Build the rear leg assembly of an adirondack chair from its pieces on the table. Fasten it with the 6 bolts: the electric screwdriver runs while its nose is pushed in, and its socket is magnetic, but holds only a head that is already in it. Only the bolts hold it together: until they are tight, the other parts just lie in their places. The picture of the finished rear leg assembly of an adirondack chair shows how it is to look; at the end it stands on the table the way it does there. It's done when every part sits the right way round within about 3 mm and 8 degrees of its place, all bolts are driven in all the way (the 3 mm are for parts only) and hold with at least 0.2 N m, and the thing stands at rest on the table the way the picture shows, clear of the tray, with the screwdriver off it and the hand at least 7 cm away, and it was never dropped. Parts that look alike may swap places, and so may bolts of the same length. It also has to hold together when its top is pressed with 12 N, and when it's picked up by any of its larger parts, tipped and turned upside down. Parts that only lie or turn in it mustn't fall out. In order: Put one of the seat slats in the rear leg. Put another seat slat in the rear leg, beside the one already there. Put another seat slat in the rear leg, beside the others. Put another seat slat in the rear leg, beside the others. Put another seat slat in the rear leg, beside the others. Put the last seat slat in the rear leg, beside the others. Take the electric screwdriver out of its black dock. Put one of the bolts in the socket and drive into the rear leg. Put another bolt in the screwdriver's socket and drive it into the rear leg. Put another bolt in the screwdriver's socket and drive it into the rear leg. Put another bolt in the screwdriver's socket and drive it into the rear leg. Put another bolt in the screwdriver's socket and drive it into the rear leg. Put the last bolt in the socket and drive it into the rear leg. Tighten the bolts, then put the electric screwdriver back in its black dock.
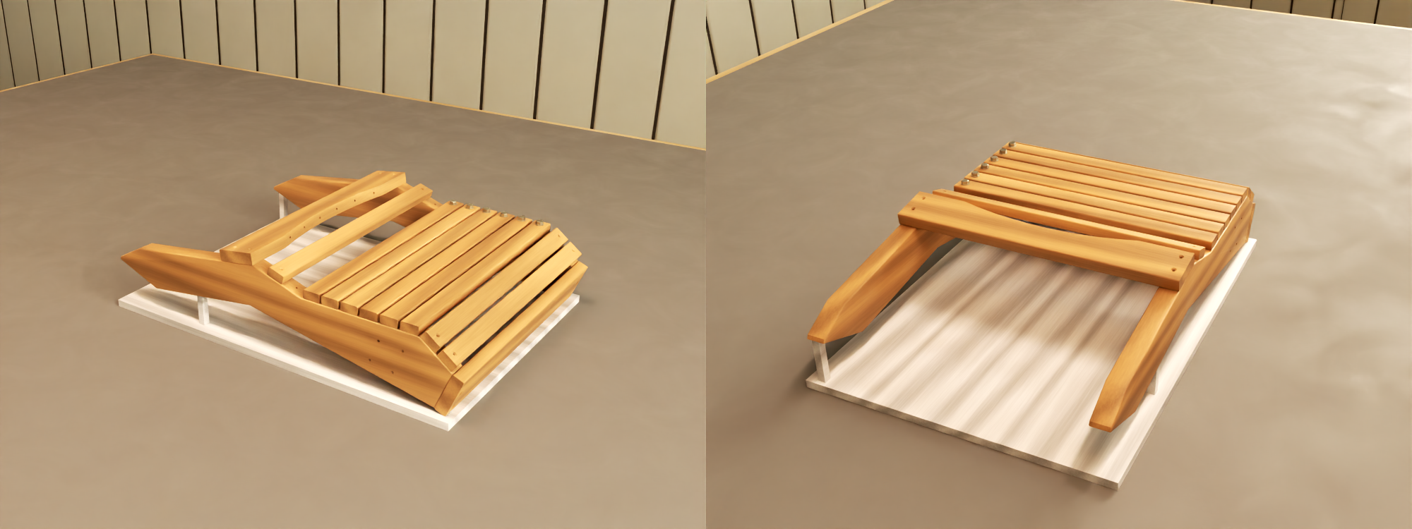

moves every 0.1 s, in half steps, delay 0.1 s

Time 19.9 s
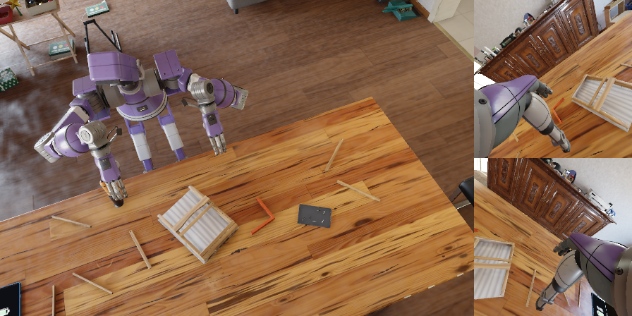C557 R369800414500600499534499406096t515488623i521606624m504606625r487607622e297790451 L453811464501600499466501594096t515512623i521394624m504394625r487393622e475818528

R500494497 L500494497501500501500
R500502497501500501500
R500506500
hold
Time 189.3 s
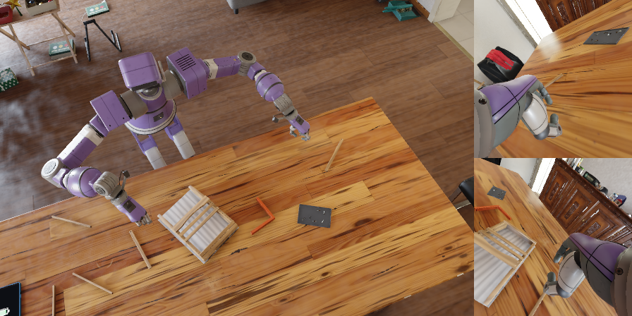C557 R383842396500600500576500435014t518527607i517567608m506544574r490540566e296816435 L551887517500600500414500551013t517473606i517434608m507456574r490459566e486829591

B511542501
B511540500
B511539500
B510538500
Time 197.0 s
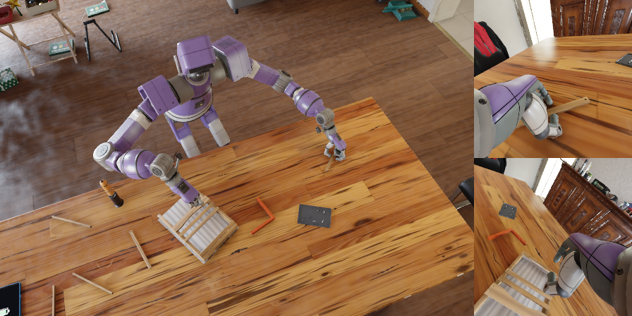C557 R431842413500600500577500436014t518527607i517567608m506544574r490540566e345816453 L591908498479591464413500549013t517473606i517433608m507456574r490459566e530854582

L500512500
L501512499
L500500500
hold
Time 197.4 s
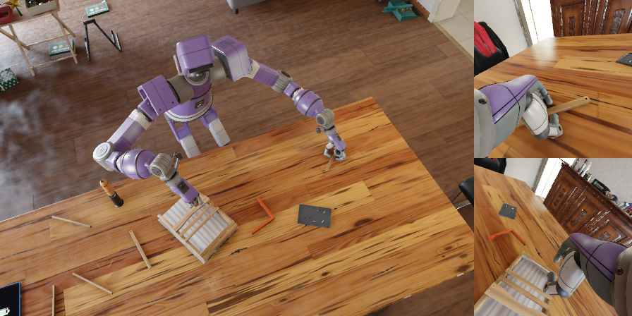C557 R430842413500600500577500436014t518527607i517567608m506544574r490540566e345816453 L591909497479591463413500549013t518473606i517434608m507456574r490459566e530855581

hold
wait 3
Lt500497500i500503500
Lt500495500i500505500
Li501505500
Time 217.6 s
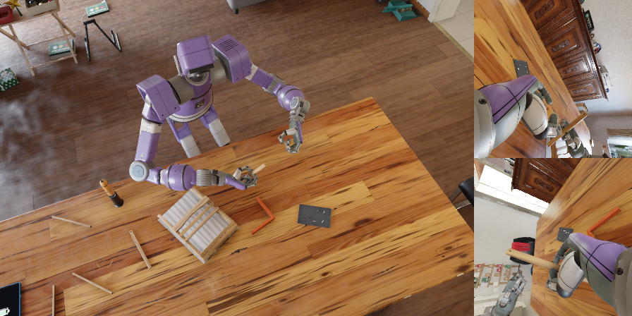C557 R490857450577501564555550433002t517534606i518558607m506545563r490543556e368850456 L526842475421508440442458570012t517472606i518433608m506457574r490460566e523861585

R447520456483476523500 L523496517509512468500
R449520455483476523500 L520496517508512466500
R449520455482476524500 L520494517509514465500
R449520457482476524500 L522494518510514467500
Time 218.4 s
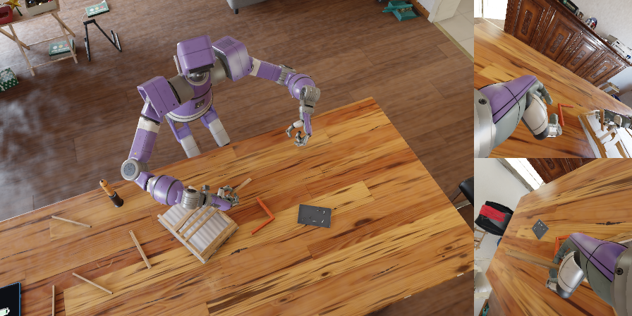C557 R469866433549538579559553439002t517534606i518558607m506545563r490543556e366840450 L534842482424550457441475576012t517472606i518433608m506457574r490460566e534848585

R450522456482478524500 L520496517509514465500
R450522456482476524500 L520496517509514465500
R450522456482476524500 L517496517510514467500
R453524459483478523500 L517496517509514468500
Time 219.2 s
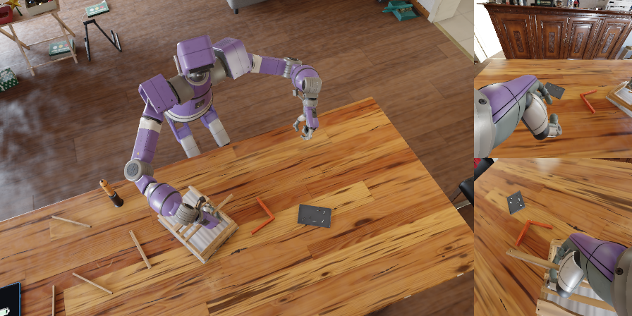C557 R445877415503567574559558444002t518534606i519558607m506545563r490543556e374832443 L544842490453586481449491586012t517472606i518433608m506457574r490460566e542835586

R453524459482478522500 L517498517509514465500
R455524465483480520500 L517498517510514467500
R467520475488486516500 L516498518509514468500
R481518485492492509500 L516498518509514468500
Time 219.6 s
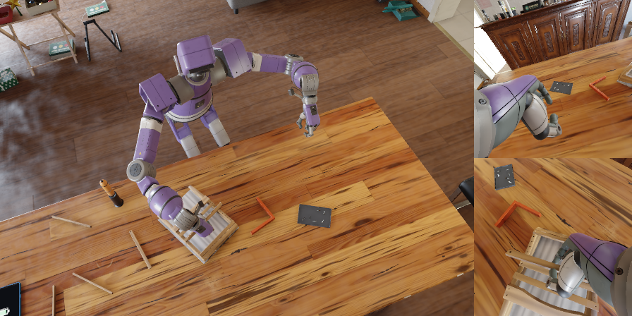C557 R436882408485574566559560446002t517534606i519558607m506545563r490543556e377830441 L548842494471595490456496590012t517472606i518433608m506457574r490460566e543831586

R492520494 L516500518509512468500
R499520499499498501500 L515500516509512468500
R500514500 L513500512507510472500
L511500509505508479500
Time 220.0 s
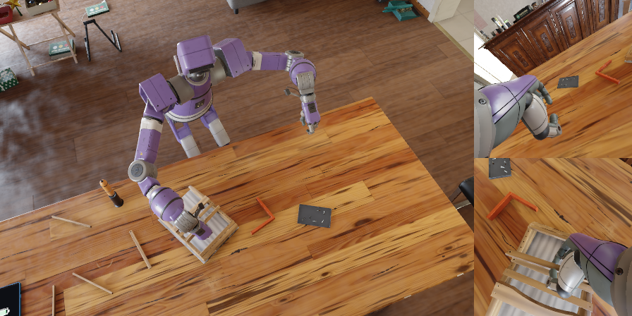C557 R435886406481575564558561446002t517534606i519558607m506545563r490543556e378831441 L552842498493600498464500593012t517472606i518433608m506457574r490460566e544828588

hold
hold
L500500500
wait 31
R500502500
R501512501503506500500
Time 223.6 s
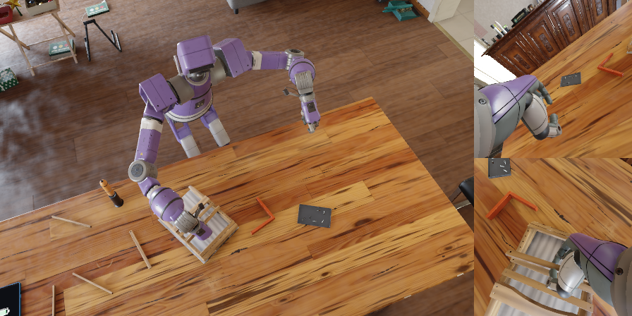C557 R435886406481575564558561446002t517534606i519558607m506545563r490543556e378831441 L553842499500600500466500594012t517472606i518433608m506457574r490460566e544827589

R503522503504512499500e500504503
R503528503
R500524500
R500518500
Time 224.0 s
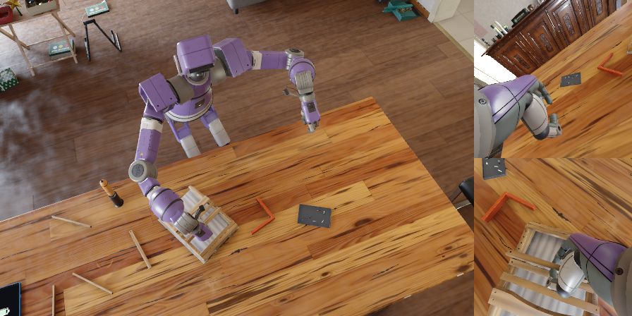C557 R435890407485574566556561444002t517534606i519558607m506545563r490543556e379832442 L553842499500600500466500594012t517472606i518433608m506457574r490460566e544826589

hold
hold
hold
hold
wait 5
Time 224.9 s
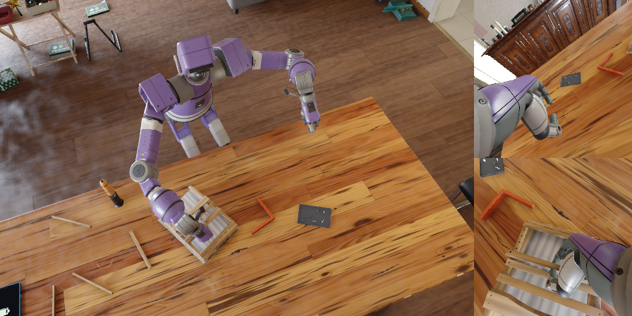C557 R435892407485574566556561444002t517534606i519558607m506545563r490543556e379833442 L553842499500600500466500594012t517472606i518433608m506457574r490460566e544826589

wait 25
Ri502492496
R500504500
R500508500499502501500
R501510501
R501508501i500493496
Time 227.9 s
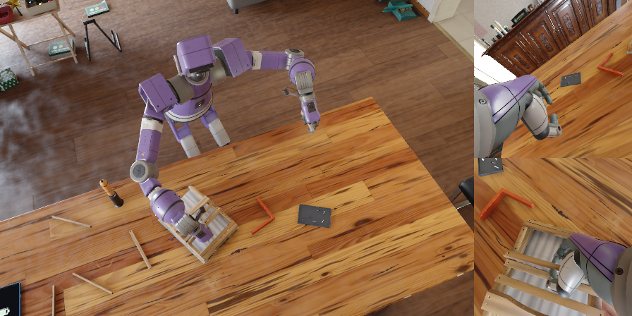C557 R435893407485574566555561443002t517534606i520557607m506545563r490543556e379833442 L553842499500600500466500594012t517472606i518433608m506457574r490460566e544826589

R500506500t501505498
hold
R500504500
hold
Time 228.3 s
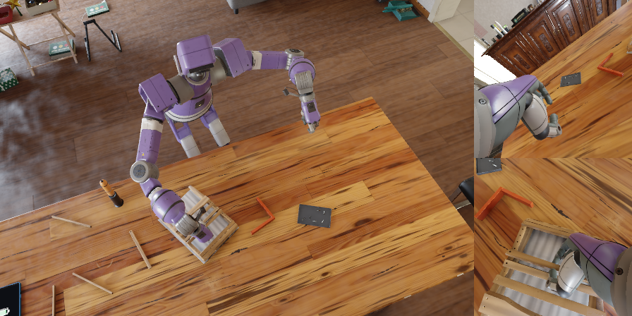C557 R435894407485574565555561443002t517534606i519557607m506545563r490543556e379833442 L553842499500600500466500594012t517472606i518433608m506457574r490460566e544826589

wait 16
Rt500506497
hold
hold
hold
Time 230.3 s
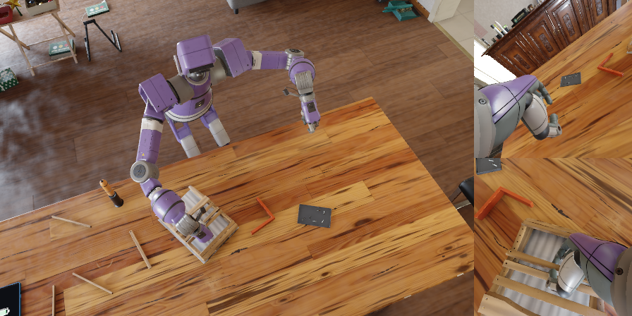C557 R435894407485574566555561443002t517534606i519557607m506545563r490543556e379833442 L553842499500600500466500594012t517472606i518433608m506457574r490460566e544826589

hold
Rt501506497
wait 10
R500498500
R499494499
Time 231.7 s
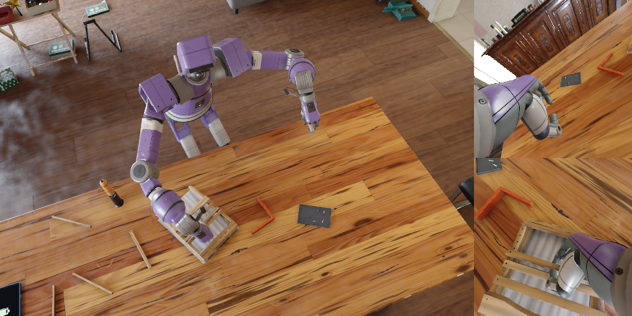C557 R435894407485574566555561443002t517534606i519557607m506545563r490543556e379833442 L553842499500600500466500594012t517472606i518433608m506457574r490460566e544826589

R499492499499498501500
R497492500
R499496501501498501500
R500498500
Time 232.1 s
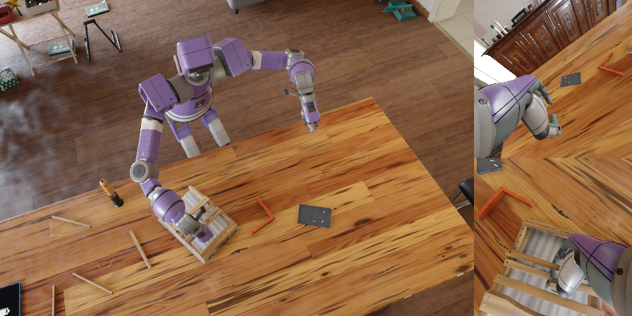C557 R435893406484574565555561443002t517534606i519557607m506545563r490543556e379833442 L553842499500600500466500594012t517472606i518433608m506457574r490460566e544826589

hold
Ri501494497
hold
hold
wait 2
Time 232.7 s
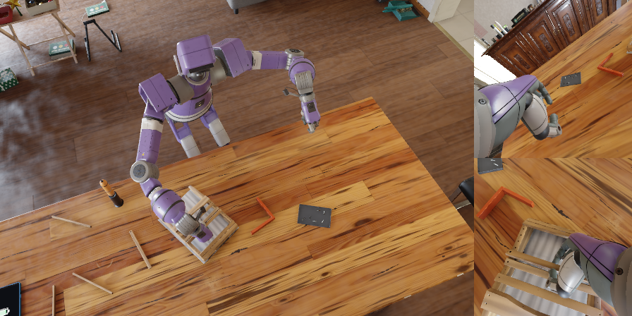C557 R435893407483574565555562444002t517534606i519557607m506545563r490543556e379833442 L553842499500600500466500594012t517472606i518433608m506457574r490460566e544826589

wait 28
R500502500499500499500
R500504500
R500504500497498500500
R500504500
R500506500500500500500
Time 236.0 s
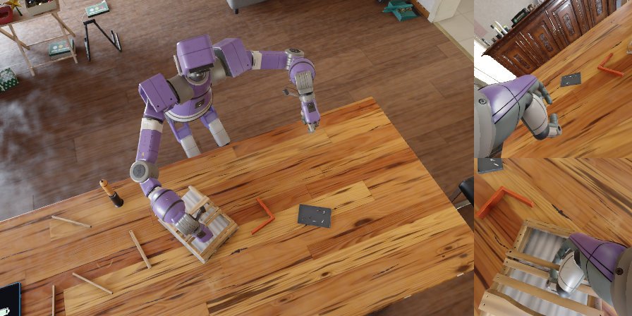C557 R435893406483575564556561444002t517534606i519557607m506545563r490543556e379833442 L553842499500600500466500594012t517472606i518433608m506457574r490460566e544826589

R500506500
hold
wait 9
Rt500506496
hold
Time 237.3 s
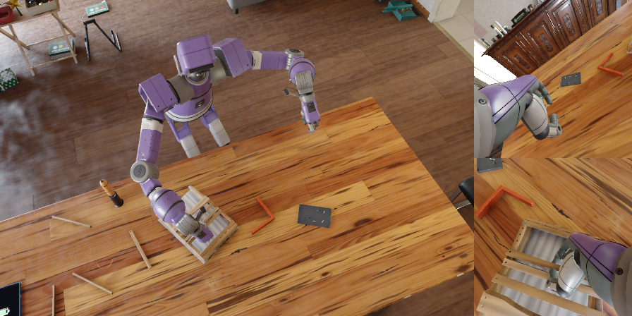C557 R435894406484575565556561444002t517534606i519557607m506545563r490543556e379833442 L553842499500600500466500594012t517472606i518433608m506457574r490460566e544826589

hold
hold
Ri501493497
hold
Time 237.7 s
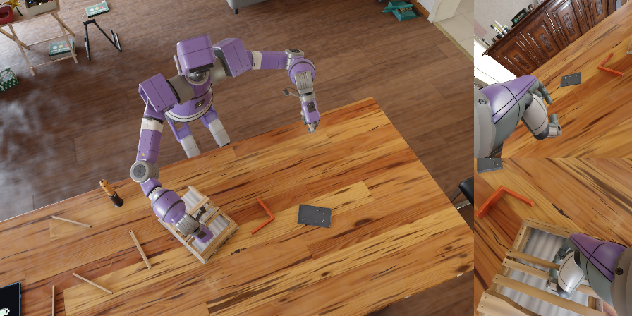C557 R435894406484575565556561444002t517534606i519558607m506545563r490543556e379833442 L553842499500600500466500594012t517472606i518433608m506457574r490460566e544826589

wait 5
Rt501505497
hold
hold
hold
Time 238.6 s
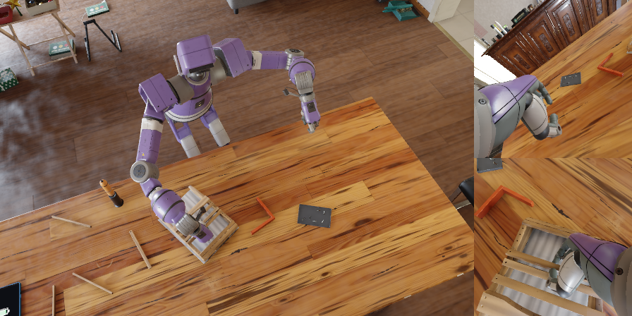C557 R435894406484575565556561444002t518534606i518558607m506545563r490543556e379833442 L553842499500600500466500594012t517472606i518433608m506457574r490460566e544826589

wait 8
Rt500505498
hold
Rt500502499i501497498
Rt500500499i500500501
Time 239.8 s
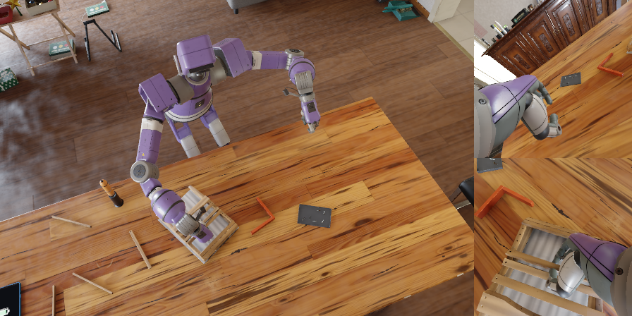C557 R435894406484575565556561444002t518534606i518557607m506545563r490543556e379833442 L553842499500600500466500594012t517472606i518433608m506457574r490460566e544826589

Rt500499500i500501500
Rt500498500i499502500
Rt500497500
Rt500497500i499503500
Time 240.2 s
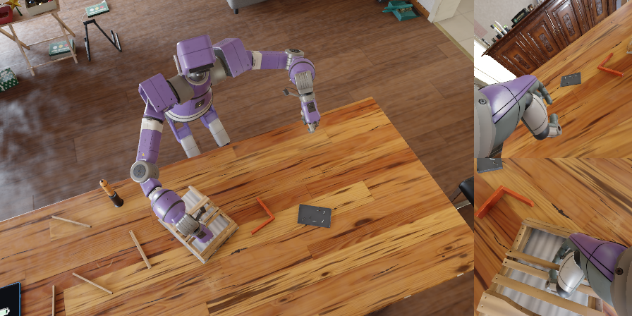C557 R435894406484575565556561444006t518532606i518560607m506545563r490543556e379833442 L553842499500600500466500594012t517472606i518433608m506457574r490460566e544826589

Ri500502500
Rt500499500i500503500m500499503r500499503
Rt500501500m500500506r500498506
Rt500501500m500500506r500497507
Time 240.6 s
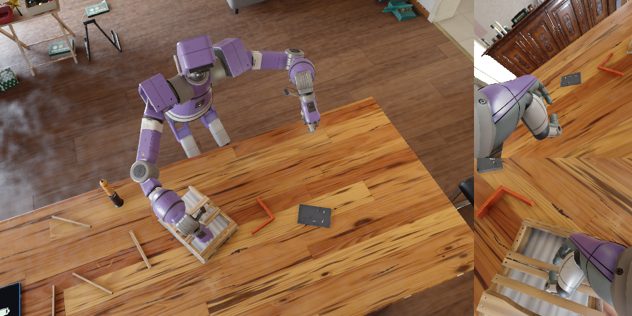C557 R435894406484575565556561444009t518530606i518562607m506544564r490542557e379833442 L553842499500600500466500594012t517472606i518433608m506457574r490460566e544826589

Rm500500506r500499506
Rm500499505r500500504
Rm500499505r500500503
hold
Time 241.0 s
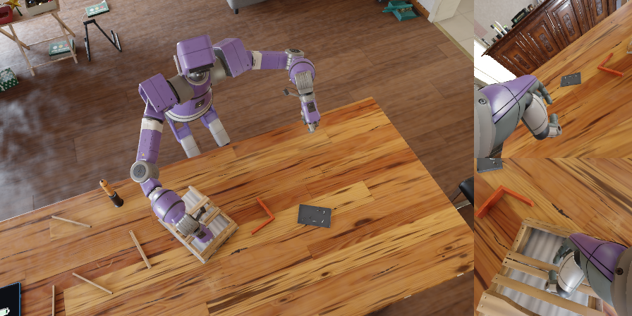C557 R435894406484575565556561444008t518531606i518563608m506543573r490540565e379833442 L553842499500600500466500594012t517472606i518433608m506457574r490460566e544826589

hold
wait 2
R500496497
R502490490t500499500i500501500
R505484488497500497500t500497500i499503500
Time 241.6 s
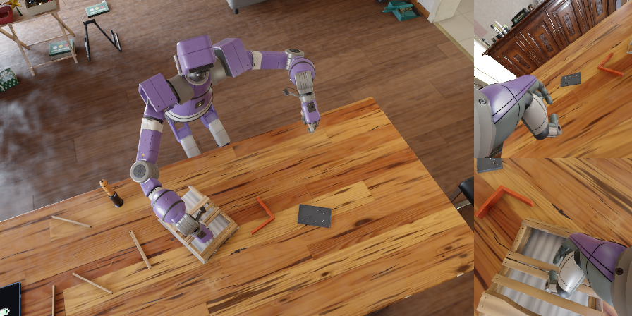C557 R435894406484574565556561444008t518531606i518563608m506543574r490540566e380833442 L553842499500600500466500594012t517472606i518433608m506457574r490460566e544826589

R506482486495500494500
R507482483492500488500
R510478478488500481500
R513476475483500475500
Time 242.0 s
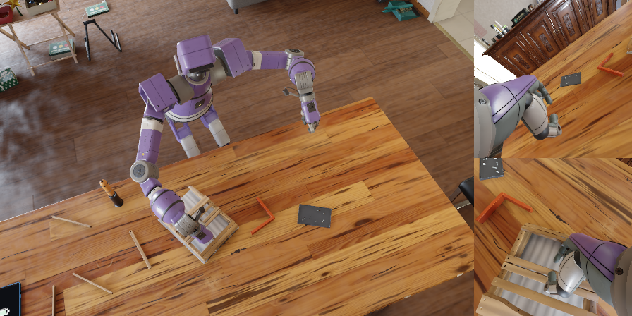C557 R436890403487577562558557442012t518528606i517566608m506543574r490540566e379832442 L553842499500600500466500594012t517472606i518433608m506457574r490460566e544826589

R514474477482498473500
R513474475483500472500
R514476474483500472500
R511478477484500476500
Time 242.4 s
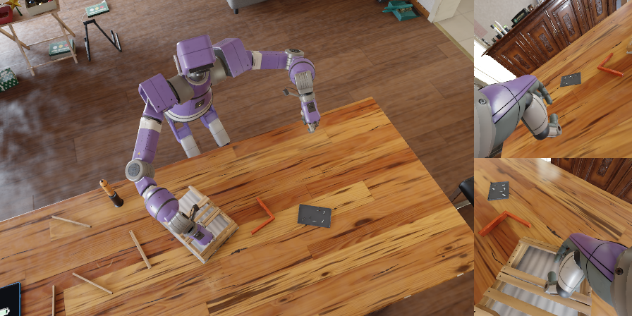C557 R440885397503586551568536436012t518528606i517566608m506543574r490540566e373832444 L553842499500600500466500594012t517472606i518433608m506457574r490460566e544826589

R509484484487500482500
R505490490492500488500
hold
hold
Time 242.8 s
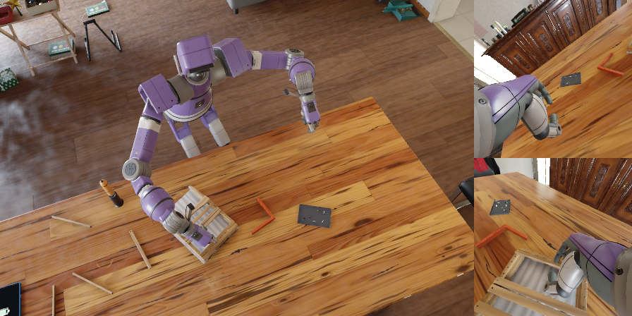C557 R442882394513589545572523434012t518528606i517566608m506543574r490540566e371833444 L553842499500600500466500594012t517472606i518433608m506457574r490460566e544826589

hold
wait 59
R499500499500504500500
R492500500499510501500
R483500499497518505500e470488505
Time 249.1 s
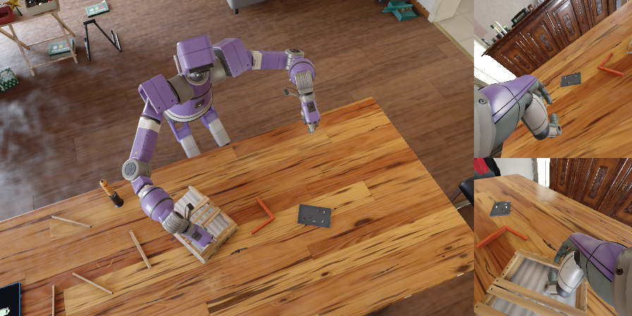C557 R442882394514589544571522433012t518528606i517566608m506543574r490540566e370833445 L553842499500600500466500594012t517472606i518433608m506457574r490460566e544826589

R473498500494526508500
R470496500492530509500
R469496501492534512500
R469498501494534511500
